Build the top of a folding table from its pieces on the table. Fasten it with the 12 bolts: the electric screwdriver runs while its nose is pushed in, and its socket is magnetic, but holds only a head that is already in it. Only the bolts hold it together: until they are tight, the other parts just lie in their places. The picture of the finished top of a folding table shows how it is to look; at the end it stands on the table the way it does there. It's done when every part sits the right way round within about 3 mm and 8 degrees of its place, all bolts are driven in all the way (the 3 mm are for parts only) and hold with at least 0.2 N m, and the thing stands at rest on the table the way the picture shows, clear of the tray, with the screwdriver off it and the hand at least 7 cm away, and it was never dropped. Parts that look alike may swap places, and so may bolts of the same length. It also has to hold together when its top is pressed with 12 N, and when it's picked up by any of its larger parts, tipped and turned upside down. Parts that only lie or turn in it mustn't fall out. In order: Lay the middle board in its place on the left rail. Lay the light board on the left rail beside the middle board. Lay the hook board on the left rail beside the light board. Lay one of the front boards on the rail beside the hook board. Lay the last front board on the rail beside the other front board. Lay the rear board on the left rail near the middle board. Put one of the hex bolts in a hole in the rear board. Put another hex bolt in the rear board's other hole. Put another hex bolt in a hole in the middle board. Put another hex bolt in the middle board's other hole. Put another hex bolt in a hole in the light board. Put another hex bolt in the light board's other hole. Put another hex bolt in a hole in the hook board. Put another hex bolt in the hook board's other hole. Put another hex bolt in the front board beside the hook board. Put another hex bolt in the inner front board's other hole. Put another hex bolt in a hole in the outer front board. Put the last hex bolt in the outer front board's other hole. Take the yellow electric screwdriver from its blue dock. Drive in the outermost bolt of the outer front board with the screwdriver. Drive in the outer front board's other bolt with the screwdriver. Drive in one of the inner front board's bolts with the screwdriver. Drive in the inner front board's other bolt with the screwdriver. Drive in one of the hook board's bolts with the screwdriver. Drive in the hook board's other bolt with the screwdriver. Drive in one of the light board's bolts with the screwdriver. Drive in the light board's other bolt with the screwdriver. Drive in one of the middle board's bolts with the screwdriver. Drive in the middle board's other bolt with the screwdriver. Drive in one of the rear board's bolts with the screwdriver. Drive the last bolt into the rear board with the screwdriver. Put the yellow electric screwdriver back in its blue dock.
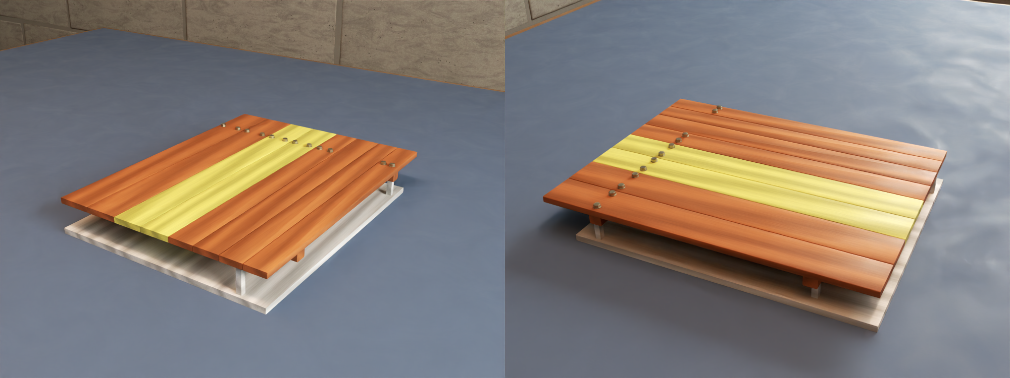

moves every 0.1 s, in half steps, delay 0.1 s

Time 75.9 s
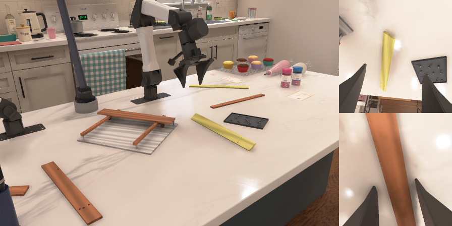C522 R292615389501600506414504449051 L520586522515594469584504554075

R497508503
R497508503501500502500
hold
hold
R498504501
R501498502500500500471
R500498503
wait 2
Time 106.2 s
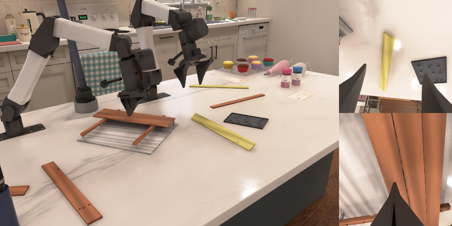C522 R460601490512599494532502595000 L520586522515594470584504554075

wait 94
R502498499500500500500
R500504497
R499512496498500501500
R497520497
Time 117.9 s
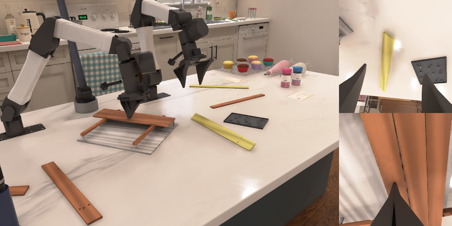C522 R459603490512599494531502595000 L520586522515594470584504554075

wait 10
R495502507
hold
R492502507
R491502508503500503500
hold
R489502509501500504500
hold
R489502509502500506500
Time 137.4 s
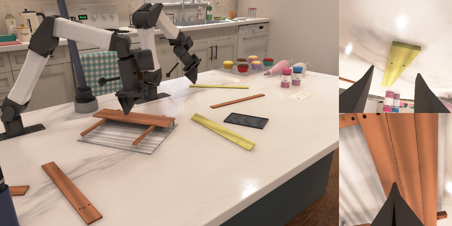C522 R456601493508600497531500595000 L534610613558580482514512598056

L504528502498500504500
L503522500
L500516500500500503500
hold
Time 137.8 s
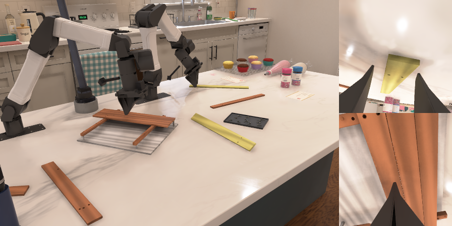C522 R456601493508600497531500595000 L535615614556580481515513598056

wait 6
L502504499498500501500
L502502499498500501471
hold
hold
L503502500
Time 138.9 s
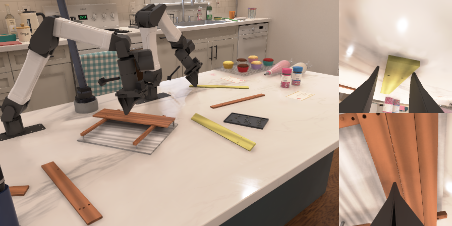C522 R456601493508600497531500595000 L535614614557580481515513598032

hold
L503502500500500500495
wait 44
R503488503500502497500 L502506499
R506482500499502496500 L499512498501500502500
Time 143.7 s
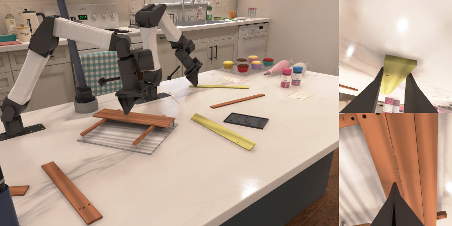C522 R456601493508600497531500595000 L535614614556580481515513598031

R521476503498510489500
R539472509497518479540 L500510500
R561468513498532467540 L501500502502500499500
R578468517500540457540 L506488500
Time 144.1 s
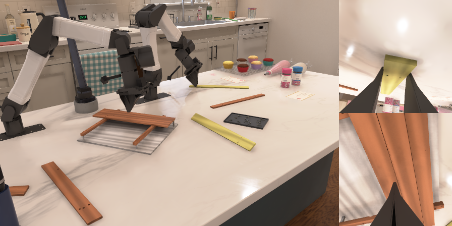C522 R460598494514599495537499593000 L535615614556581481515513598031

R589464518504546452535 L507474496504502499500
R592458518508548448500 L508460493507506499500
R589448518512548447500 L516450478513516497500
R584440518515548447500 L523448456520528493500
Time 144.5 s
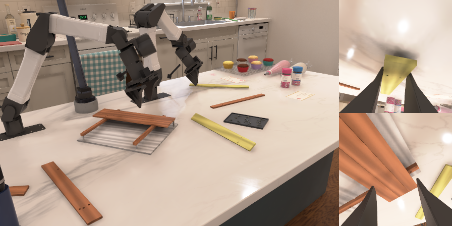C522 R477592497541591490561481577054 L535611612555581481516512598031

R579430519521546448500 L525452428529540491500
R574426518524542448500 L522458412535548488500
R568418518527540448500 L515464400537552484500
R563414517529538448500 L505466395534552478500
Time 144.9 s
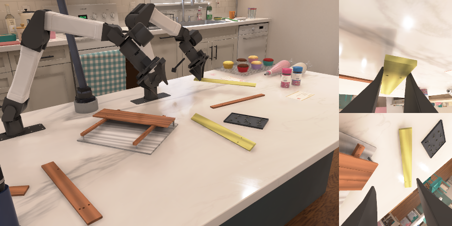C522 R493580501566573484569449551054 L540602600554582483540493591031

R557428511527530455500 L497464395532552473500
R554448504524524464500 L492460393531554468500
R547470496517516477500 L484458395527554467500
R540492492511508488500 L475458397522552465500
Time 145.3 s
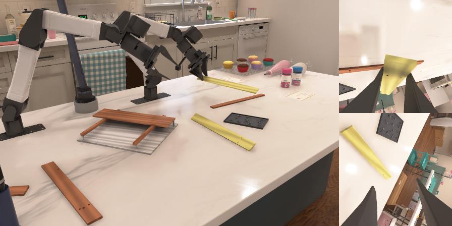C522 R505567503582554480558422524054 L540595580561577481566464566031

R530506495503502495500 L465458401517552462500
R519510492 L456458403510550460500
R512506492 L447456408503550458500
L438458413499548459500
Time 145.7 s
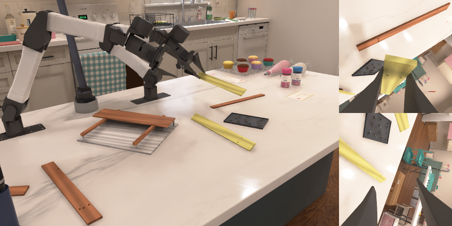C522 R510566502584551479554418519054 L532586557570561462572437529031

L437460427493544461500
L439466442488538468500
L454476465487524479500
L467486481490514488500
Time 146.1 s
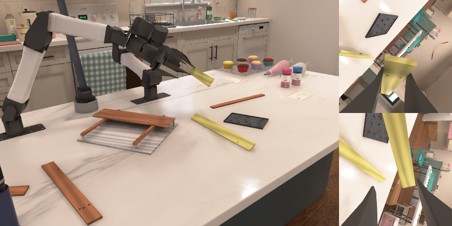C522 R511566502584551479554418519054 L521579542567541438559420511031

R504500499 L483496496495504497500
hold
L498506504500496503500
hold
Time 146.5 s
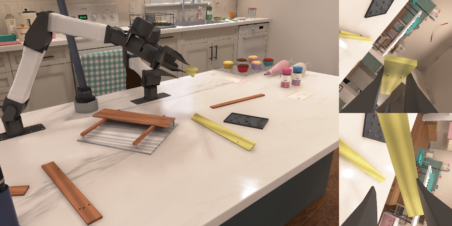C522 R511566502584551479554418519054 L517577540564537433557418510031

hold
hold
hold
hold
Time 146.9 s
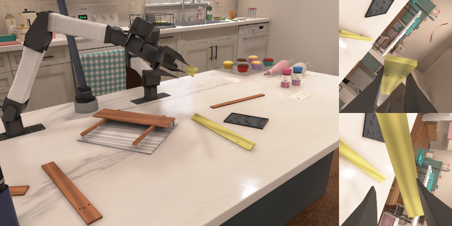C522 R511566502584551479554418519054 L517578540565537433557419510031

hold
hold
hold
hold
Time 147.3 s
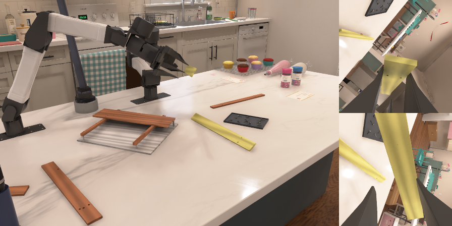C522 R511566502584551479554418519054 L517578540564537433558419510031

hold
hold
hold
hold
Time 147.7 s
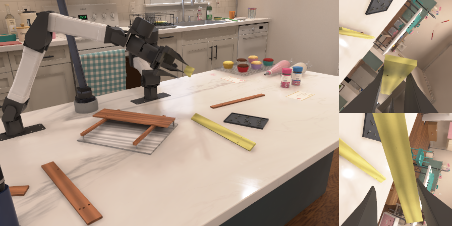C522 R511566502584551479554418519054 L517577541565537434557419510031

hold
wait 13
R507498496499502498500
R510496494497502497500
R515498487496502495500
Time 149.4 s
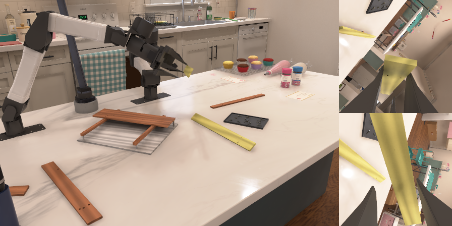C522 R512566501584550478554418519054 L517577541565537434557419510031

R518500493496502495500
R522500492495502497500
R522498489495502497500
R518498490
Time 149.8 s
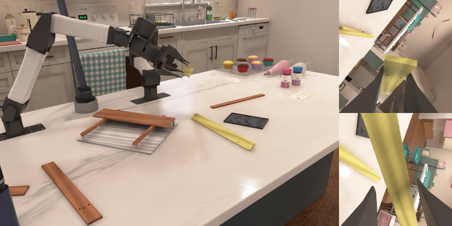C522 R514566500585548476552417521054 L517578541565537434557419510031

R512500492497502497500
R509500495
hold
hold
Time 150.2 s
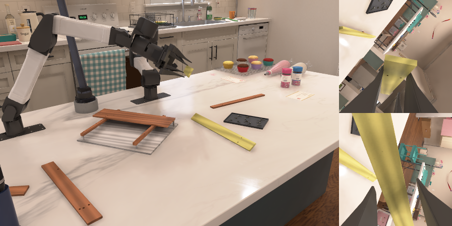C522 R516565501586546476551417522054 L517578541565537434557419510031

R503504495
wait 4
R502506499498500501500
R500508503
R500510500
R501512502498500504500
R501512504
R501510504
hold
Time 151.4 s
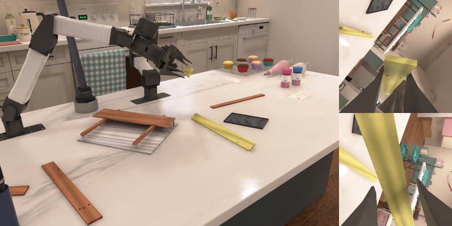C522 R516566501585547476552417522054 L517578541565537434557419510031

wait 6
R501506502
R500500500500500500500
R500496503500500500473
hold
hold
hold
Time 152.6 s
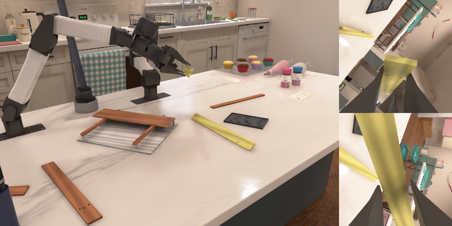C522 R516566500585547475552418522031 L517577541565537434557419510031

hold
R501496502500500497495
hold
hold
hold
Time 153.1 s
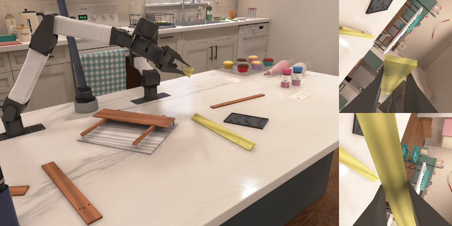C522 R516566501585547476552417522031 L517578541565537434557419510031

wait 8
L501502504498498501517
hold
hold
hold
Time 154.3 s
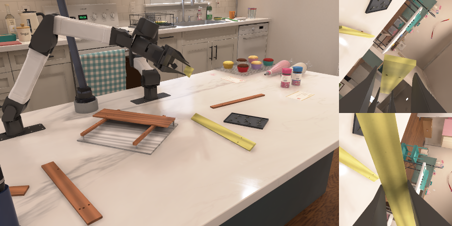C522 R516566501585547476552417522031 L518577541565537434557419511048

R503498497500500500500 L500502500
R508506493 L500500500500500500500
R513510494498498501500 L498498501
R516512488495496504500 L493494501499500498500
R511510482492494509500 L487488503502498499500
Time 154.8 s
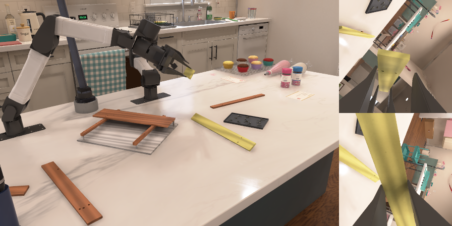C522 R517568500584548476553419523031 L517577541565537434557419511048

R495510475486488517500 L480480501503500500500
R474504470480478523500 L475474495507500505500
R447492463475470529500 L473470484513498515500
R429486463473466533500 L476474466518498530472
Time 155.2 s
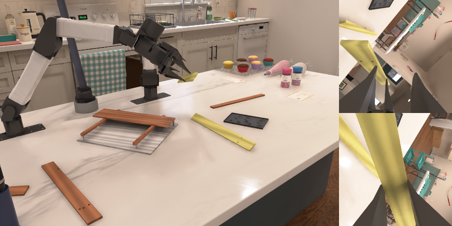C522 R513571494578559479562433541031 L512573540563542434560420506048

R416480464473462536500 L484484445521496546500
R416490467476460536500 L490502430521494555500
R421514470482462537500 L499516425521490561500
R425534475487462537500 L506526427518488564500
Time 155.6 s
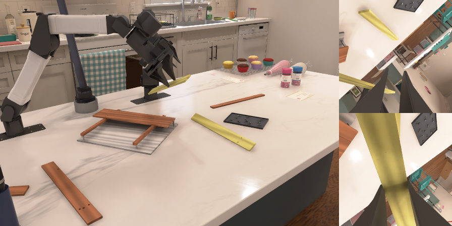C522 R498574488564576486563459565031 L510571529549566444580440500020

R431548475491462539500 L514534427516484565500
R435560474494462539500 L521544429515482564500
R430572473500462543500 L525550431511480565500
R424576476504462544500 L532552436508478564500
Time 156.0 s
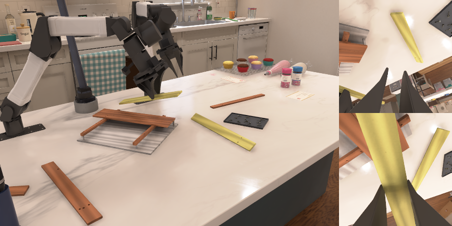C522 R482586482540592496550482585031 L514578514517589458599485509020

R423572481507464542500 L537554442505474561500
R434564488509470535500 L542556448502472561500
R450552491509478526500 L547558454501470562500
R474536494506486513500 L552558463500468561500
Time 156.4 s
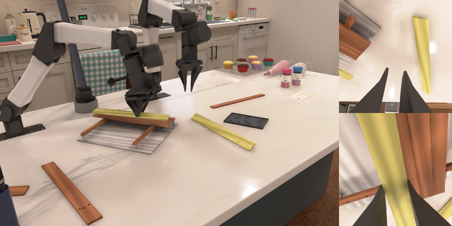C522 R470597479518598505536488593031 L520588504490592462595520525020

R490516498 L555558469497466561500
R500506500502498499500 L554556474496466556500
L550552481496468551500
L542544488496474541500
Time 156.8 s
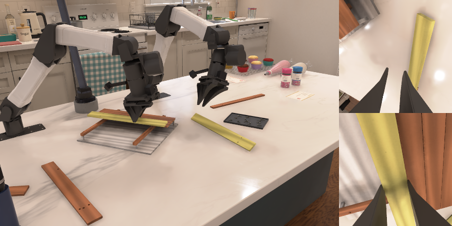C522 R468601478515599507532488594031 L531600498463582456569556546020

L530532492495480528500
L520520496496488517500
hold
R500496500 L511508498498496501500
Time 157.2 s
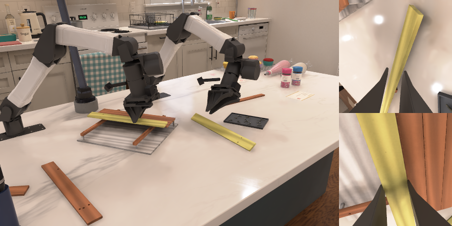C522 R468601478515599507532488594031 L535603498456575451556566551020

hold
hold
hold
hold
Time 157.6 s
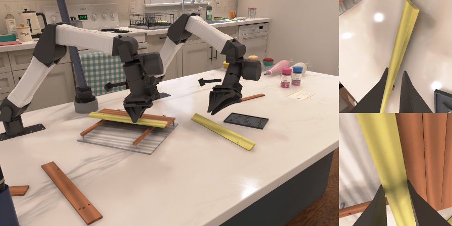C522 R468601478515599507532488594031 L535603497456575451556565551020

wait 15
R501498502
R501502504
R498508504
R497512505
R500508506
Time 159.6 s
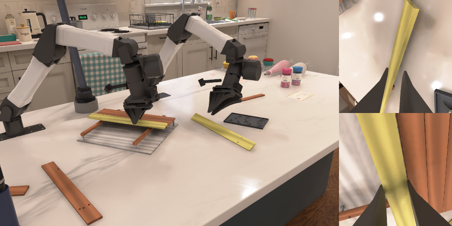C522 R468603479515599507532488594031 L535603497456575451556566551020

R502502506
hold
R501498504
hold
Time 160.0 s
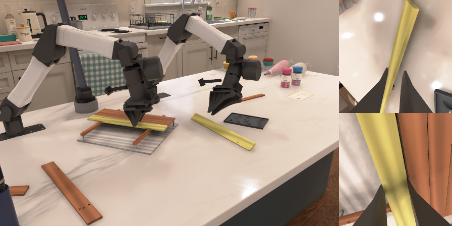C522 R467604479515599507532488594031 L535603497456575451556565551020

hold
hold
hold
hold
R501496504
hold
hold
hold
hold
R498494504502498499500
hold
R498494507
hold
R500496503
R503496503
R502494506502498499500
hold
hold
hold
R503496503
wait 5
R501500502
R501504502501500502500
R501506504
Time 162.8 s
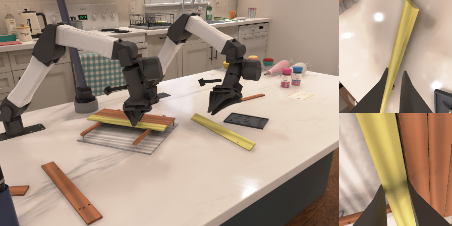C522 R467604479515599508532488594031 L535603497456575451556566551020

R501504502501502502500
hold
R504504505
R504506502
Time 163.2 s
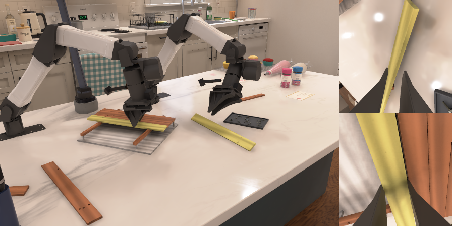C522 R467604479514599508533488594031 L535603497456575451556566551020

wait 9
R500504500500500500500
R498500501
R499496498500500497500
hold
R498496501
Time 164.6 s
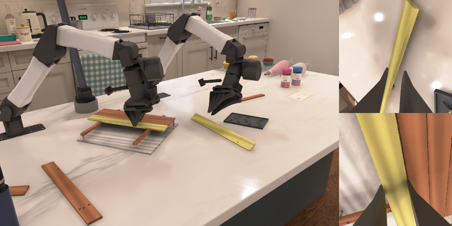C522 R468604479515599508532488594031 L535603497456575451556566551020

hold
R498496501
hold
R500496500
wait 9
R502496499500500500500
R502498499500500500514
R502498499502500499510
